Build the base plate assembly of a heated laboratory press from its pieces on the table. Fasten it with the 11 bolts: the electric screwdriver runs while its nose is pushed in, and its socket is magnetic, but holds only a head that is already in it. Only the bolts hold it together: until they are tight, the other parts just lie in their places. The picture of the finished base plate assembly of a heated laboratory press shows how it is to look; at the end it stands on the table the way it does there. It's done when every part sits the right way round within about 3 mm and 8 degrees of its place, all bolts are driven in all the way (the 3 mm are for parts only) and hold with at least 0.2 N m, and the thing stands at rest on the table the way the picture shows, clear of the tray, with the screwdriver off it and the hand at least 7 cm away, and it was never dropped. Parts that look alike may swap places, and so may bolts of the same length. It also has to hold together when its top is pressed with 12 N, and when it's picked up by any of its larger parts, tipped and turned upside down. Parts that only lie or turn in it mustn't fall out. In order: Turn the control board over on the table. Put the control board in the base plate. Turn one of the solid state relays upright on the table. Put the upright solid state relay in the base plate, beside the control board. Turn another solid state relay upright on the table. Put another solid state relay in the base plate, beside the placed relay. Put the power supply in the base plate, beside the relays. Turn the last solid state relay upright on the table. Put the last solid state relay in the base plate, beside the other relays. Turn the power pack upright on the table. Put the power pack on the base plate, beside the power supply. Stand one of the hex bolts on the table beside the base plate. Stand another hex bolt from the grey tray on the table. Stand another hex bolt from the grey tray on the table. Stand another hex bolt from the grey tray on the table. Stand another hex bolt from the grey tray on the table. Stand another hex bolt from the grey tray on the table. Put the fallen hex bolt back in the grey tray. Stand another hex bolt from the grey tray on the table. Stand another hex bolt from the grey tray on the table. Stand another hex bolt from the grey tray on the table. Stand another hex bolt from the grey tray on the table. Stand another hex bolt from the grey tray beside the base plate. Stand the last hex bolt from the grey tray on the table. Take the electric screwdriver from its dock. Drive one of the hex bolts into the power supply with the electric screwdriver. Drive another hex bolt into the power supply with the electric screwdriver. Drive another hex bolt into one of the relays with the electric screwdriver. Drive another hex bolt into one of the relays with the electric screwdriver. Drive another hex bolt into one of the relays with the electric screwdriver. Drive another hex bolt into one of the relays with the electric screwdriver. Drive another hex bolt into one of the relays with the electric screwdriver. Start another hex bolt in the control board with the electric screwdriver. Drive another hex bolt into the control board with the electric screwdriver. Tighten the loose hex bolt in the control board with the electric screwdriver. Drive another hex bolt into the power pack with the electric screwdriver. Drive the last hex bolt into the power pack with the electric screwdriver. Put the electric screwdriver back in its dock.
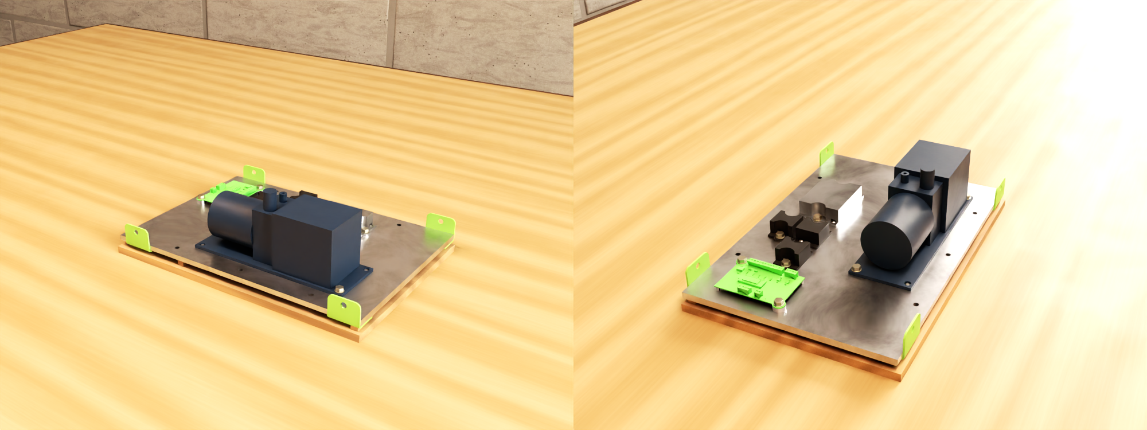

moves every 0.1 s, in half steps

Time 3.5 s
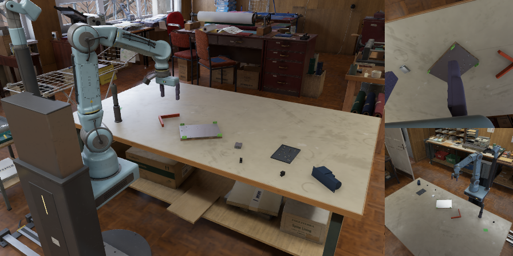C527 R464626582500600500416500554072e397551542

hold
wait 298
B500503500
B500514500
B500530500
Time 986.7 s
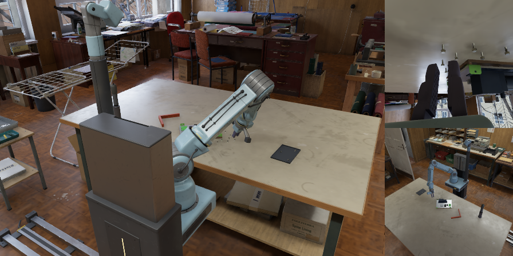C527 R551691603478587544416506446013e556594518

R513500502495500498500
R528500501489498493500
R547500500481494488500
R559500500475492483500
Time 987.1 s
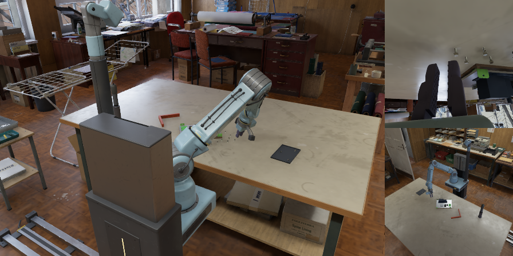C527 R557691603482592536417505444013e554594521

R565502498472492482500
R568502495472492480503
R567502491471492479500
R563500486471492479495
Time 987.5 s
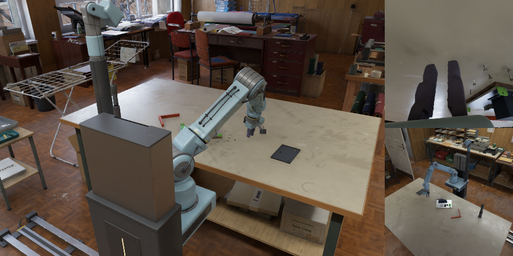C527 R571691602493599515422504438016e550595531

R562500482471492479500
R557502475473492478497
R554502468472490476500
R550500463474490475500
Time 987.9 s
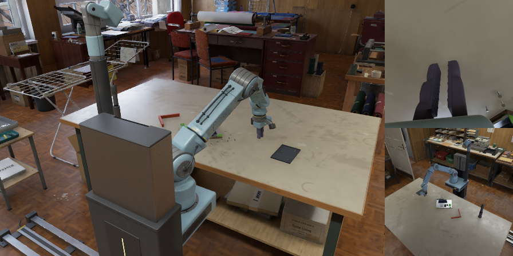C527 R584691596510599494426503432011e546597538

R547500458474490475500
R540500452475490477500
R535500445475490477500
R533500437476492475500
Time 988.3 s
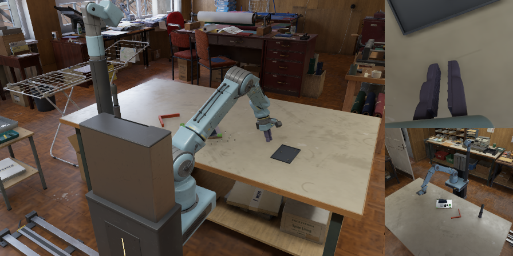C527 R593691586528593477432502427011e543596542

R529500432475490473500
R525498427476490475500
R524498424476490475500
R521500422478490474500e481488507
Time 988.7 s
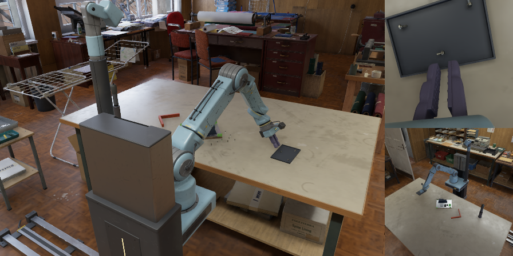C527 R599691570547580464438501422011e537593544

R517502424478492474500
R514502433481492477500
R509504454488494483500
R504504469492496490500
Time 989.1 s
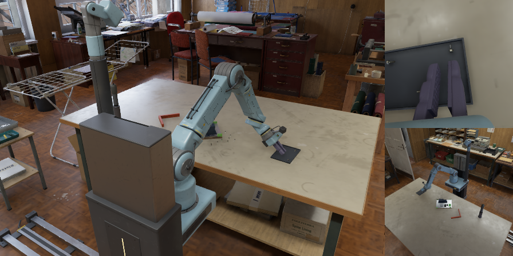C527 R603691556562566457442500418011e534592546

hold
hold
R500500500
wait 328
R502502499
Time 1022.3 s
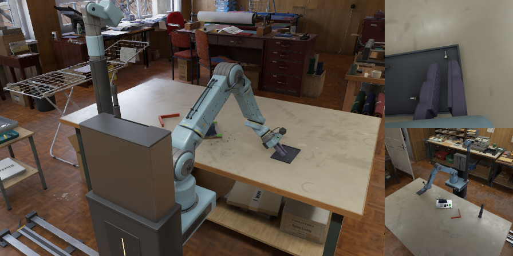C527 R603691554563564456443500418011e533592547

R506504498500502500500
R511508494500504500500
R516512490500506500500
R517516488500506500500
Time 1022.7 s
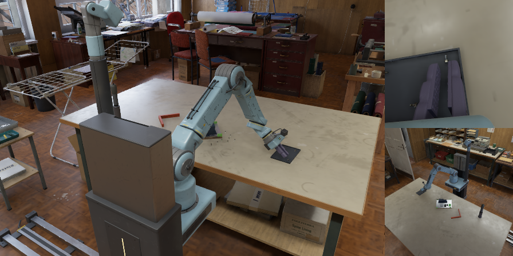C527 R605693553562564455441500419011e535594547

R516518490
R510514492500502500500
R505510496
hold
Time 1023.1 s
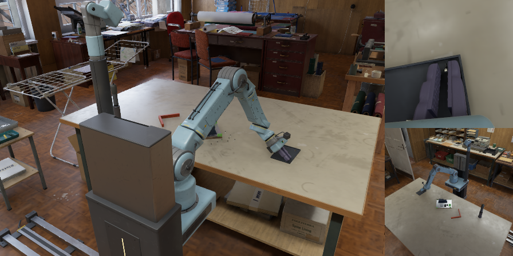C527 R607696551561564453439500421011e538597547

hold
R500502500
hold
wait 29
R500502500500500500494
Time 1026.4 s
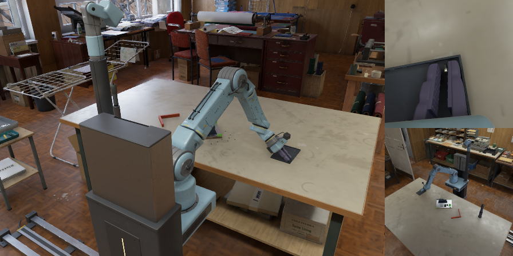C527 R607696551561564453439500421011e538597547

R500502500500500500494
R500502500500500500492
hold
hold
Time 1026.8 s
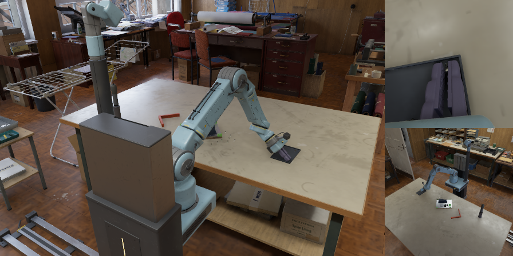C527 R607696551561564453439500421006e538597548

hold
R500500500
R498496501
R491488505503498503500
R479478514507496508500
R465478521512492515500
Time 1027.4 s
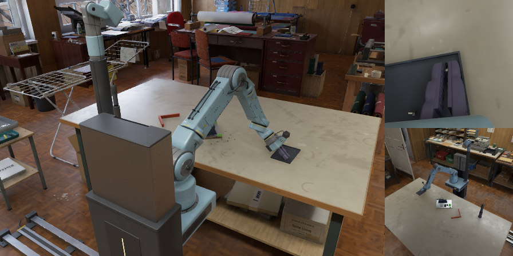C527 R605694552560567456441500420006e536594546

R453484530516488520500
R446490534517486524500
R443494535516486526500
R440496534516484528500
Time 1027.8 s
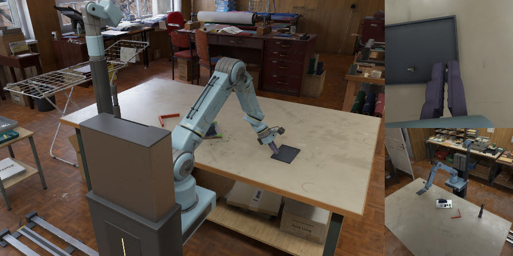C527 R594691560551581470449501414006e534585538

R440498534516484528500
R440500534516484528500
R438502535516484528500
R440502534515486529500
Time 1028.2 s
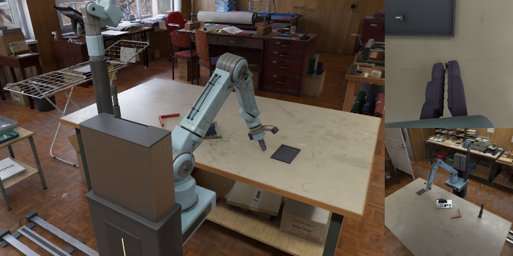C527 R580691567536592486460502409006e535580531

R438500535513486529500
R438502535513484529500
R436502534513484529500
R437504533511484532500e538516469
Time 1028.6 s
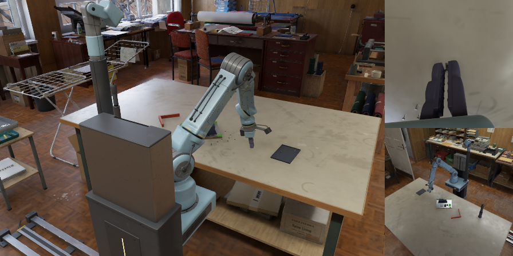C527 R567691575517599499470504405006e539580525

R438504535510484533500
R440504534509484531500
R437504533509484531500
R437506531507484531500
